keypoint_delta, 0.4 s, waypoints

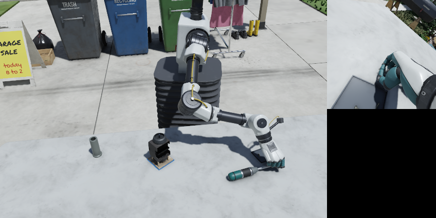R 454 980 893, 15 99 8, 37 2 -93, 0, tips 19 41 105, 19 54 107, 7 45 63, -10 43 56, -22 42 51. Base. Camera 1750, -3 58 81, 100 6 0

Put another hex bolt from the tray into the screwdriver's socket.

R507504474475484562478497556t499510494i503487490m500499500r500500500l501499501 B500500500
